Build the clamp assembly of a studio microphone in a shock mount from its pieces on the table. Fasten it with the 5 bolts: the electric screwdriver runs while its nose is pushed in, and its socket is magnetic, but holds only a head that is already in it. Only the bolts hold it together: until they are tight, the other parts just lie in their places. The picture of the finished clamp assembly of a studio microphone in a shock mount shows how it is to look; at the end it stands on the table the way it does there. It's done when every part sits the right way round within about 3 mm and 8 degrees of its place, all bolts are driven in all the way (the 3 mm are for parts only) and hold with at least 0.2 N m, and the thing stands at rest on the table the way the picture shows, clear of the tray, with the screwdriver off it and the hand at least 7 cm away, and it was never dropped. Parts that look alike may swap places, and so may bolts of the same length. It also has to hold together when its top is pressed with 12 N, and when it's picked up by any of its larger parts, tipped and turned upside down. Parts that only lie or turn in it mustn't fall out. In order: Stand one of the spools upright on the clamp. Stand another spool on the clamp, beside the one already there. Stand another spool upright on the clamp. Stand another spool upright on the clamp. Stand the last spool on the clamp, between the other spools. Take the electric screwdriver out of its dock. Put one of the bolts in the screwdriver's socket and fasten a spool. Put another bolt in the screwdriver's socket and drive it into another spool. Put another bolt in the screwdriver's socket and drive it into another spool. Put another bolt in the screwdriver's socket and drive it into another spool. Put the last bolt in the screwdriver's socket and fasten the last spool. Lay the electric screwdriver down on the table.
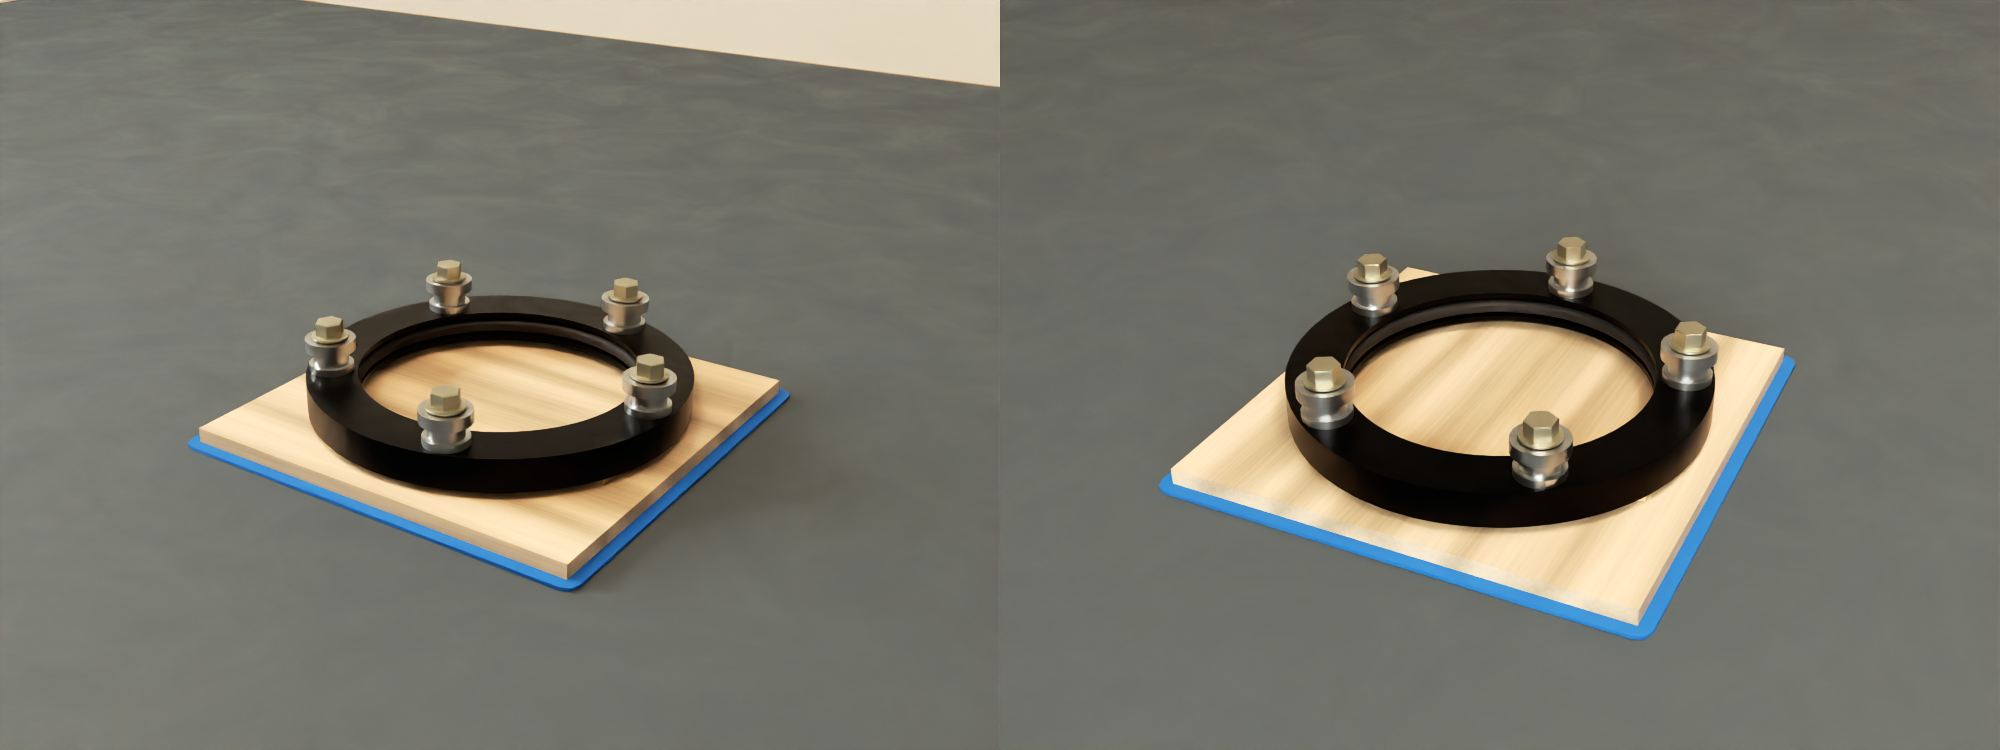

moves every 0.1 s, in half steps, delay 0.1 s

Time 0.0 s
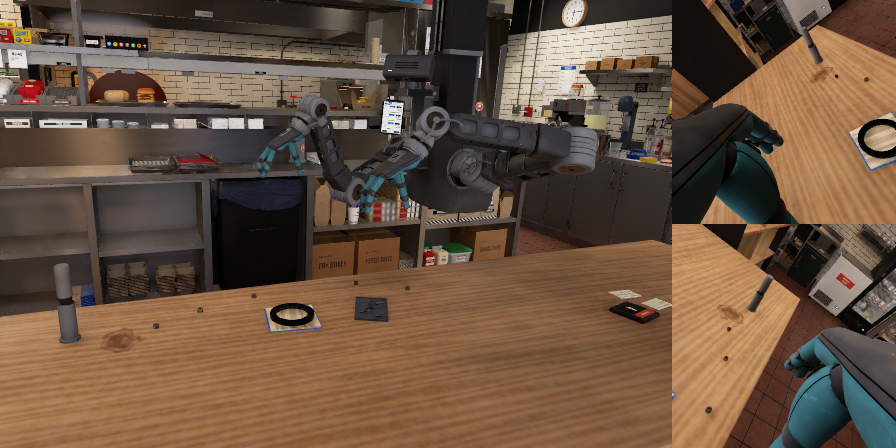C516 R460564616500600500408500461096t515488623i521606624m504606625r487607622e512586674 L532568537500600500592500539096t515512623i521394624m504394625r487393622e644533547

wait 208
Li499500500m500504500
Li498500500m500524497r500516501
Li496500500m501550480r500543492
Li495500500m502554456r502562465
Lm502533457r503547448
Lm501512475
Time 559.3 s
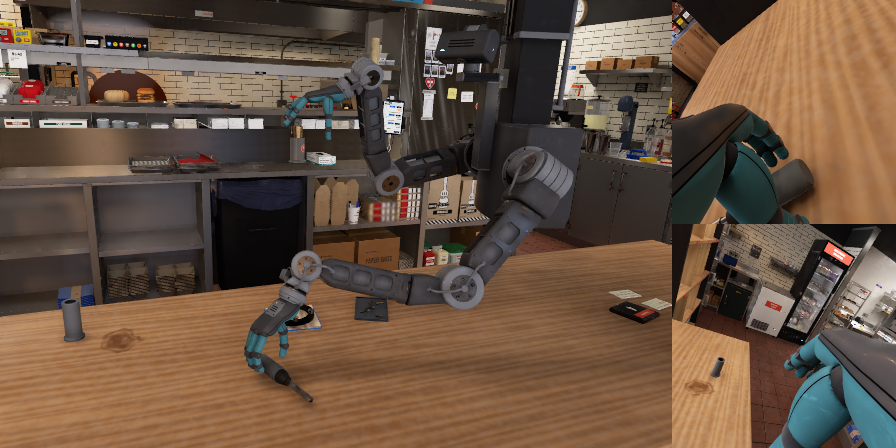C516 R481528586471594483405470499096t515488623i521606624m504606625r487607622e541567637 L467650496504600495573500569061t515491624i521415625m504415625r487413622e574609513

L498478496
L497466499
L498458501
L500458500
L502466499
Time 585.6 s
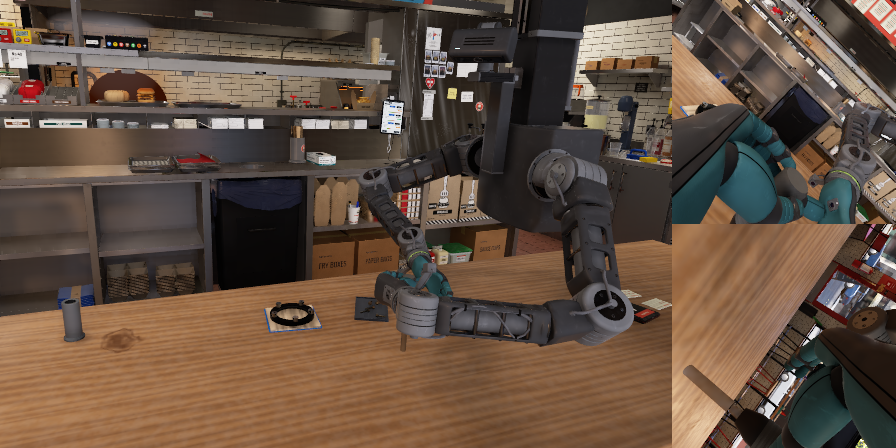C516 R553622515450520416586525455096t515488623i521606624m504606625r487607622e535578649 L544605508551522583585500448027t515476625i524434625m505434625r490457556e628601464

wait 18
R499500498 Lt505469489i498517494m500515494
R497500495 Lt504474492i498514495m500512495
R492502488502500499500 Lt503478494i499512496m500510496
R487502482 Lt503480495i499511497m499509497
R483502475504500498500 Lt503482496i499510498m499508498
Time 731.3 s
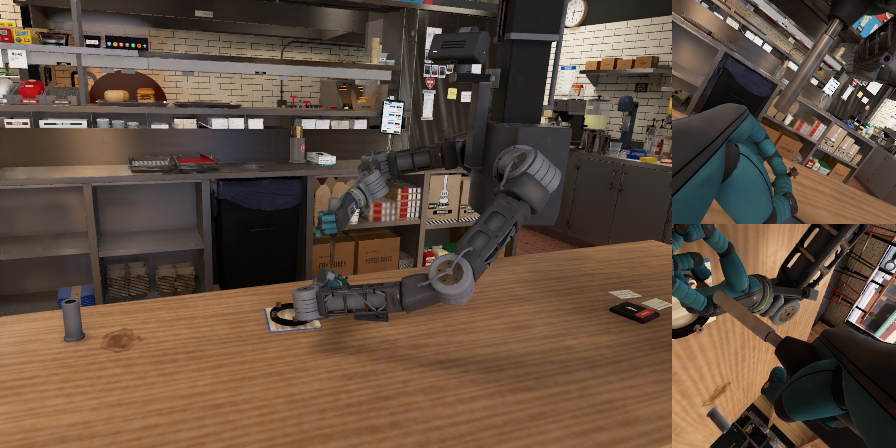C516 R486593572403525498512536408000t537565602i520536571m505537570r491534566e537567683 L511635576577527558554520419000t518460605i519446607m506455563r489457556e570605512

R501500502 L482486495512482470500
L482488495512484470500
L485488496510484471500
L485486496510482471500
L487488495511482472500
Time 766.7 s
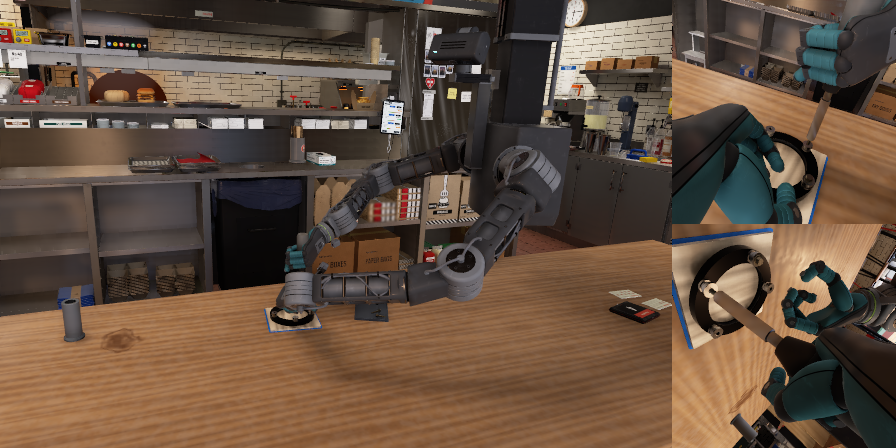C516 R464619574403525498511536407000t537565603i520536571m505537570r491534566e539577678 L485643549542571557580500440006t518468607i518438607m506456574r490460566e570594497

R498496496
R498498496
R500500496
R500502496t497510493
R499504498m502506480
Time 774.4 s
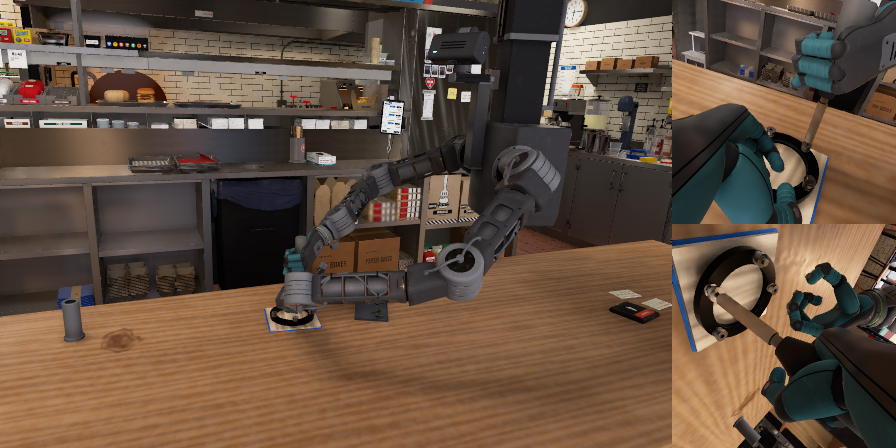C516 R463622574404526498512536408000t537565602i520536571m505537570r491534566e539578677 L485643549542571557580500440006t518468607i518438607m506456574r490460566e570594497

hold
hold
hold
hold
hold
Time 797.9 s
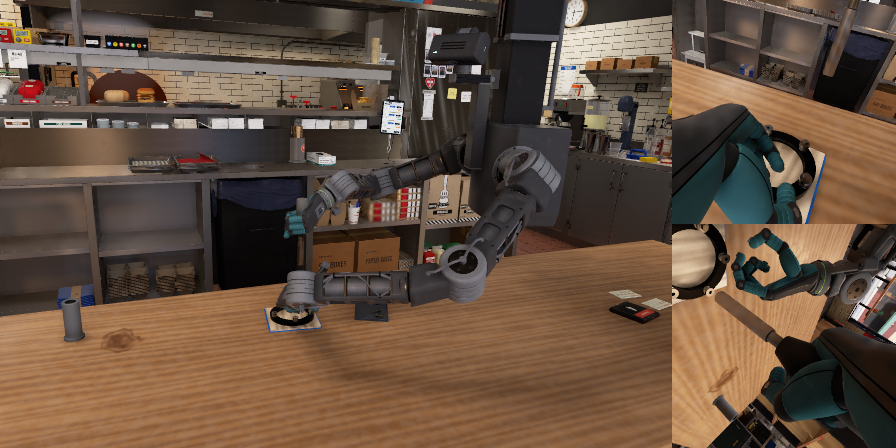C516 R463594573403525498511537408000t537565602i520536571m505537570r491534566e541582677 L487643550542572555580500440006t518468607i518438607m506456574r490460566e572595495

L568514534480506514500
L579512539478506515500
L585512541477506516500
L584514544477506516500
L582516545477506516500e534482470
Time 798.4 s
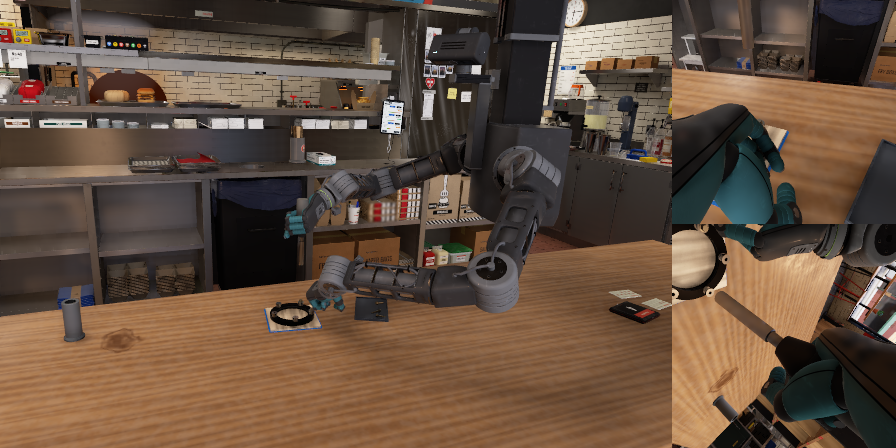C516 R463594573403525498511537408000t537565602i520536571m505537570r491534566e541582677 L505647558534586538577498436006t518468607i518438607m506456574r490460566e585594484

Ri501509483 L582516545477506516500
L577514540478506515500
L573514536480506514500
L558510527484504512500
Rr501508480 L538506519488502508500
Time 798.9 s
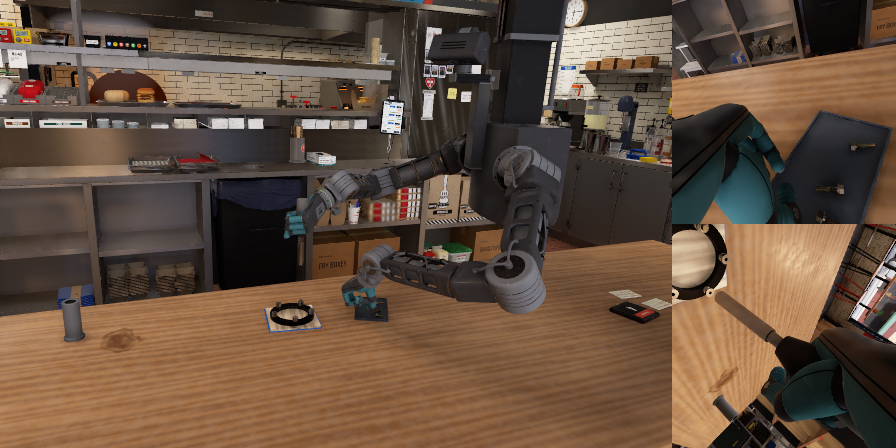C516 R463594573403525498511537408000t537565602i520536571m505537570r491534566e541582677 L526652569521596517574496433006t518468607i518438607m506456574r490460566e594592478

L519504511
L506502504498502501500
L500500500
hold
hold
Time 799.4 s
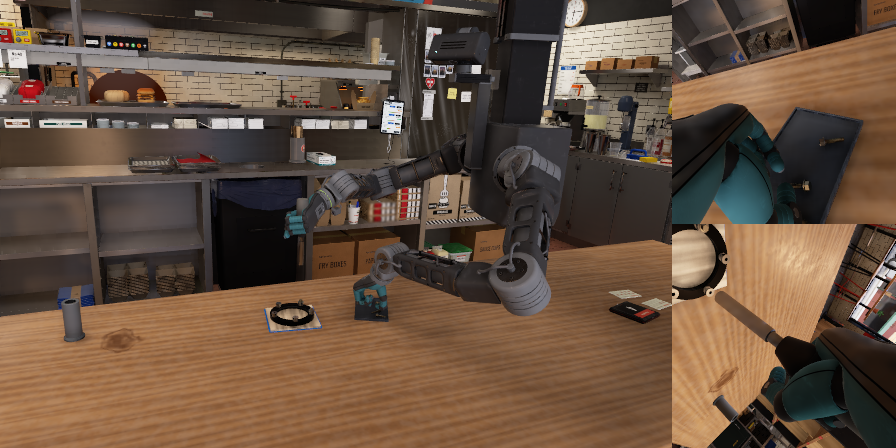C516 R463594573403525498511537408000t537565602i520536571m505537570r491534566e541582677 L532653572518598512573495432006t518468607i518438607m506456574r490460566e595593478

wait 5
Rm500506480
hold
hold
Rm501506480
hold
hold
L500500500
L501502502500498500500
Rr500508480 L504504503500496500500
L506504504500496500500
L506506504500496500500
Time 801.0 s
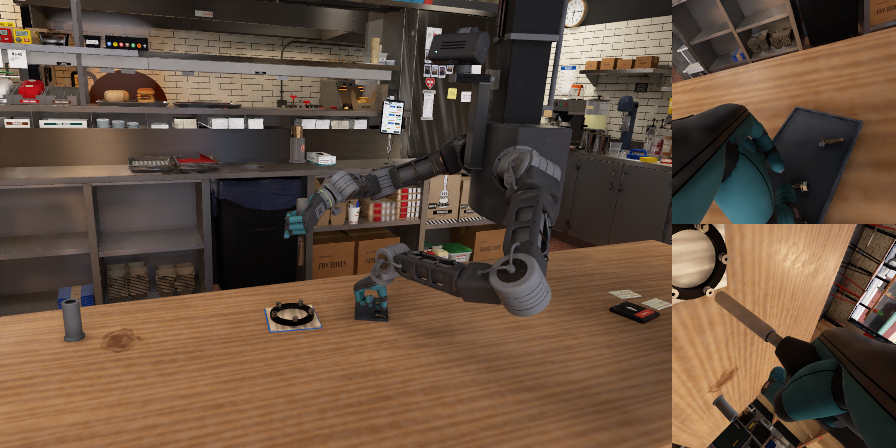C516 R463594573403525498511537408000t537565602i520536571m505537570r491534566e541582677 L532653572518598512574495433006t518468607i518438607m506456574r490460566e595593478

L504508503500496500500
L502510504
L501510502
L500510500
L500510500
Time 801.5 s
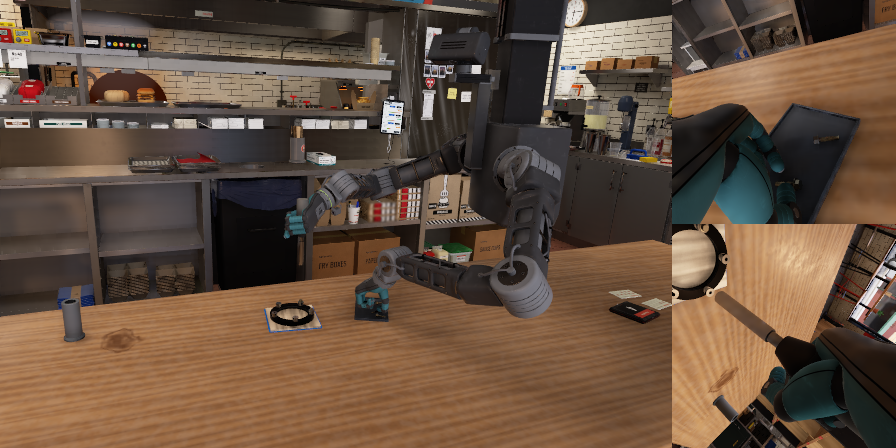C516 R463594573403525498511537408000t537565602i520536571m505537570r491534566e541582677 L533655573518598513576495435006t518468607i518438607m506456574r490460566e596594479

L498508501
L499506503
hold
Rm502506480 L500502500
L499504498
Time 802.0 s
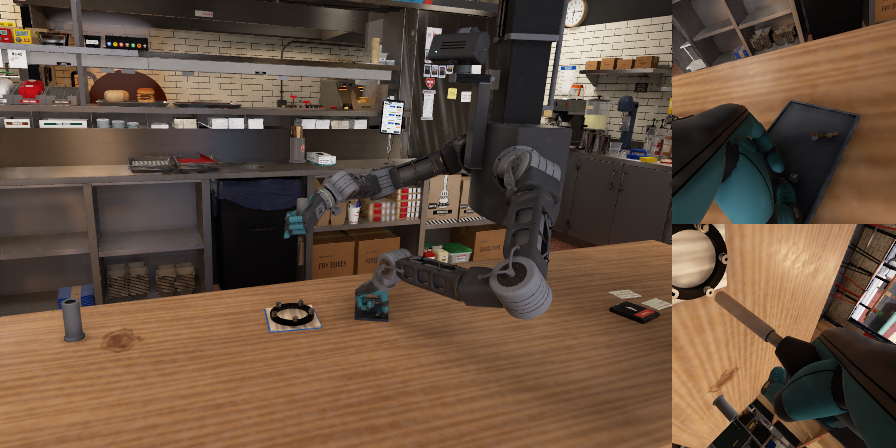C516 R463594573403525498511537408000t537565602i520536571m505537570r491534566e541582677 L533657573517598513576495435006t518468607i518438607m506456574r490460566e596595479

Ri502509483
L500502500
Rm501506480 L501504502i500500501
hold
L500500500i500499501
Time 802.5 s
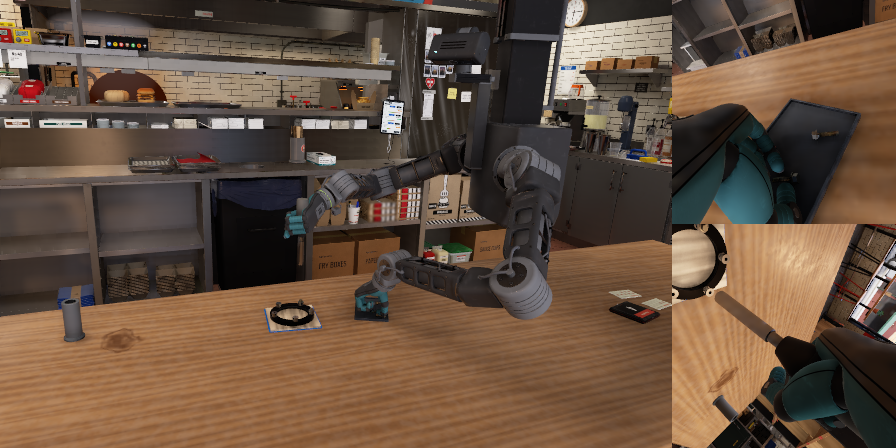C516 R463594573403525498511537408000t537565602i520536571m506537570r491534566e541582677 L533658573517598513576495435005t518468606i518439607m506456574r490460566e597595479

Lt499500500
hold
Ri501509483
Li499498501
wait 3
L500500500i500499501
Lt500497499i500502500m500500499r500500499
L500502500t501494498i501505498m500500497r500500497
Lt501493497i501506497
Lm500500497r500500497
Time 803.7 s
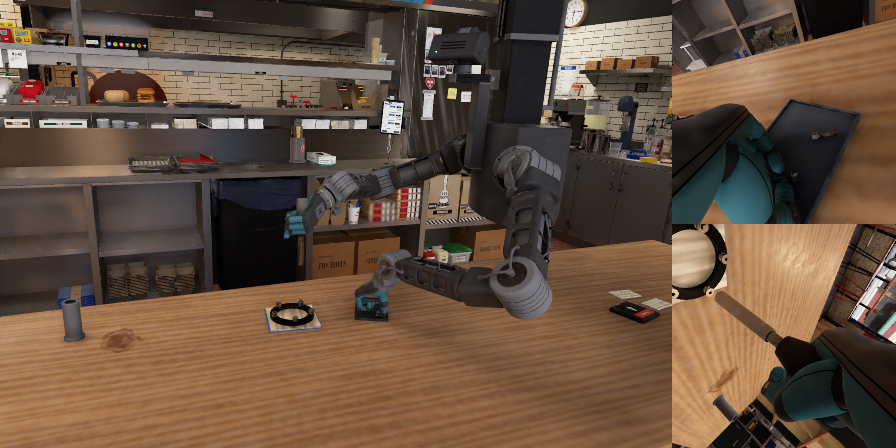C516 R463594573403525498511537408000t537565602i520536571m506537570r491534566e541582677 L533658573517598513576495435002t517465606i518440607m506456573r490460565e597595479

Li500503499m500500497r500500497
Lm500500497r500500497
Lt500499500m500500497r500500497
Lt500500501i500501501m500500497r500499497
L500502500i500500501m500500497
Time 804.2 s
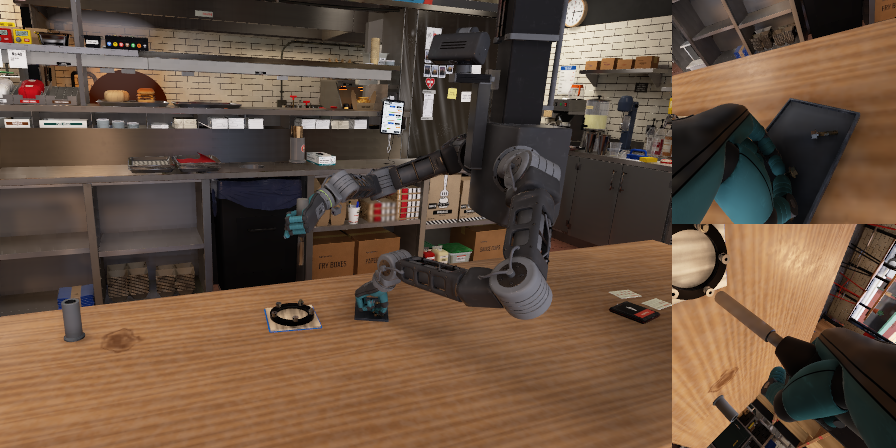C516 R463594573403525498511537408000t537565602i520536571m506537570r491534566e541582677 L533658573518598513576495435000t518461604i519444605m507456568r490460560e597595479

Lr500498499
Lt500500501m500500501r500499501
L500502500t500501501i500499501m500500503r500500503
Lm500500504r500501504
Lm500500502r500501502
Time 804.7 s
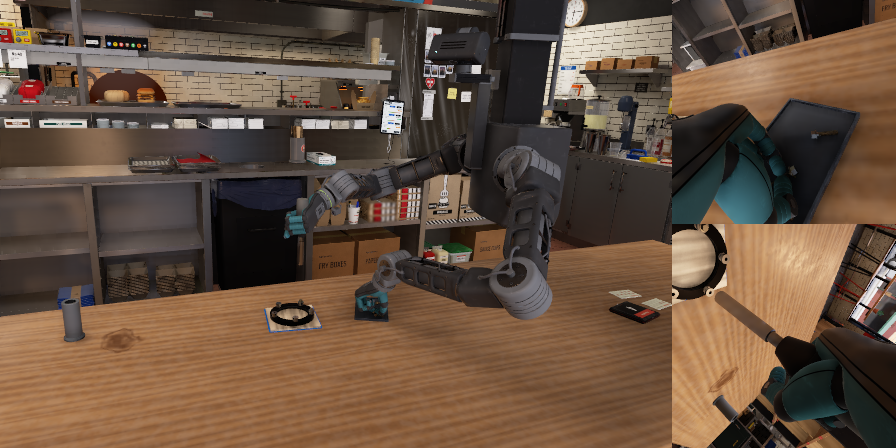C516 R463594573403525498511537408000t537565602i520536571m506537570r491534566e541582677 L533658573517598513576495435000t518461605i519444606m507456567r490458559e597595479

Rm500506480 Li499500500m500500499r500500499
Lt500497501i500503502m500500506r500501505
hold
Rm501506480 Lt500501500i500499501
Lt500499499i500500499m499500500r500499500
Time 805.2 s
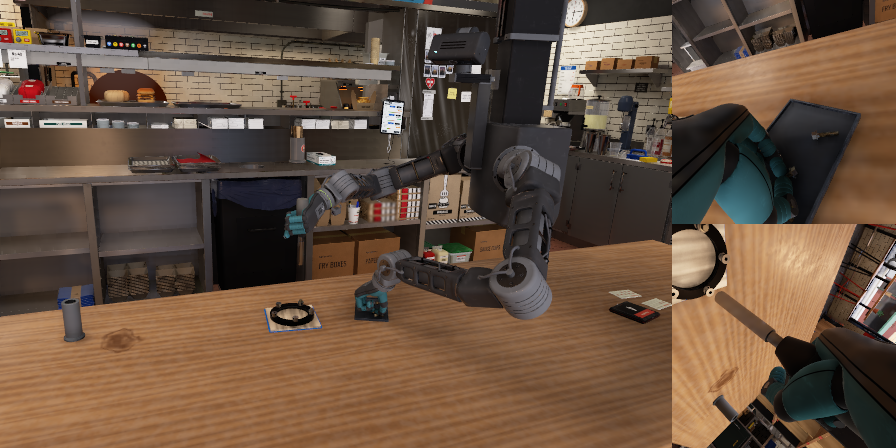C516 R463594573403525498511537408000t537565602i520536571m505537570r491534566e541582677 L533658573517598513576495435000t518461606i519446608m507457573r490460565e596595479

Lt500497498i500501498m500500497r500500497
Li500502499
Lm500500497r500500497
Lm500500497r500500497e519522511
Lm500500497r500499498
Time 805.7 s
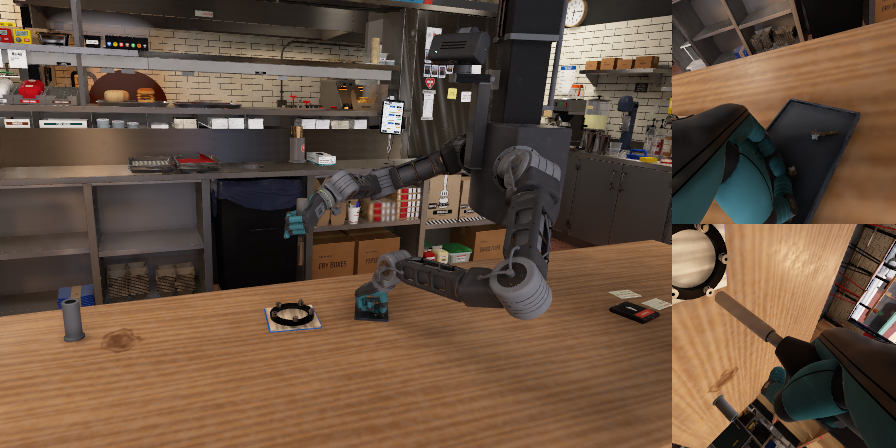C516 R463594573403525498511537408000t537565602i520536571m505537570r491534566e541582677 L533658573517598513576495435000t518461605i519445606m507456571r490460563e597595479

Lm500500497r500499498
hold
hold
hold
hold
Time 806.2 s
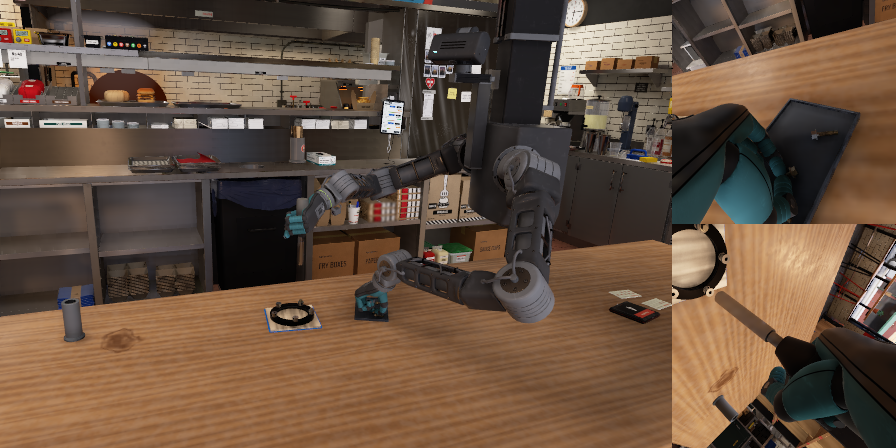C516 R463594573403525498511537408000t537565602i520536571m505537570r491534566e541582677 L533658573517598513576495435000t518461605i519445606m507456567r490459560e599598481

hold
Rm502506480
hold
hold
hold
Rm501506480
hold
hold
Ri502509483
hold
hold
Rr501509480
hold
hold
hold
Ri501509483
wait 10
Rr500508480
hold
hold
hold
hold
hold
Li500502499
hold
Rm500506480
hold
hold
Rm501506480 Lt501497499i501503499m500500499r500499499
Lt501496498m500499498r500499498
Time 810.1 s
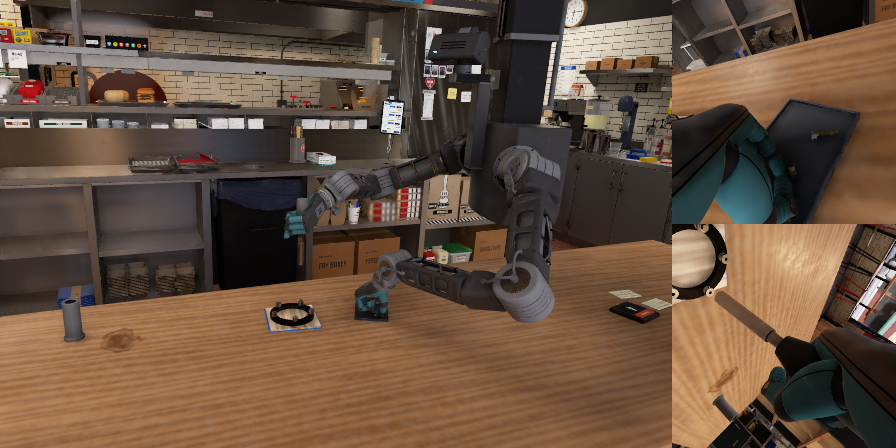C516 R463594573403525498511537408000t537565602i520536571m505537570r491534566e541582677 L533658573517598513576495435000t518461605i519445606m507456567r490459560e599598481

Lt501495498i501504498m500499497
Lr500499498
Lm500500498
Lr500499498
hold
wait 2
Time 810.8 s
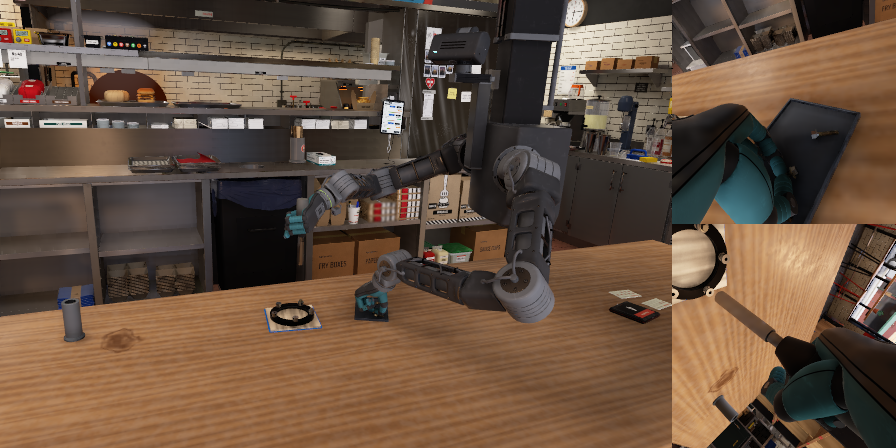C516 R463594573403525498511537408000t537565602i520536571m505537570r491534566e541582677 L533658573517598513576495435000t518460605i519445606m507455563r490456556e599598481

Lt501494497i501506497
L500498500t501492496i501508496m500500501r500501501
L500496500m500500502r500501502
L500488500t501491496i502509495
L498476501502500499500t501490495i502510494r500501502
Rm502506480 L496458500505500497500i501511493
L492442497508500494500t501489494i498511493
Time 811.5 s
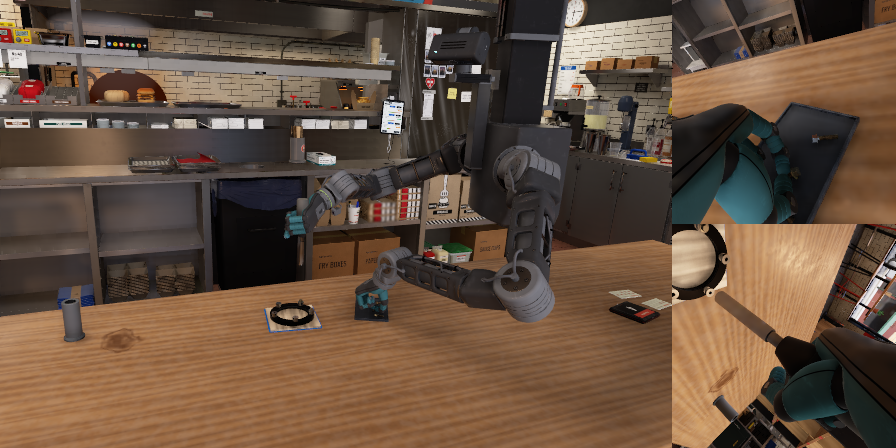C516 R463594573403525498511537408000t537565602i520536571m505537570r491534566e541582677 L533655573518598513576495435000t518459606i523446607m507455565r490458558e599597480

L488426497514498489500t502488493i500512492
L481418498521498483500r500500499
Rm501506480 L475420499524498481500t503487492i502513491
L472426498528498480500
L473434500529498477500t503486491i502514490m500500499r500499499
